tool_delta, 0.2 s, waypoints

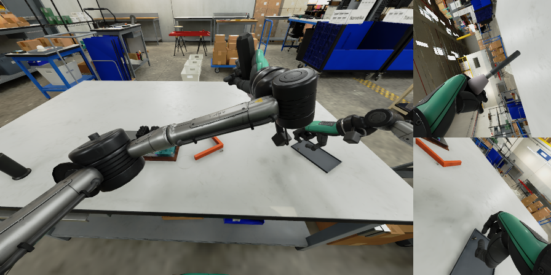R 382 405 381, -4 100 5, -57 -7 82, 6, tips 17 32 106, 18 62 108, 6 43 74, -10 40 66, -21 39 59. L 63 147 382, -67 29 68, -66 18 -73, 0, tips 15 -62 116, 21 -47 118, 4 -29 113, -9 -36 73, -23 -36 70. Base. Head 2 29. Camera 432, 0 69 73, 100 1 0

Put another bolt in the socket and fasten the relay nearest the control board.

R501500501500500500501t500500500i499500500m500500500r500500500l500500500 L499500499500501500501t512487491i498511494m499502498r500497492l502496489 B500500500
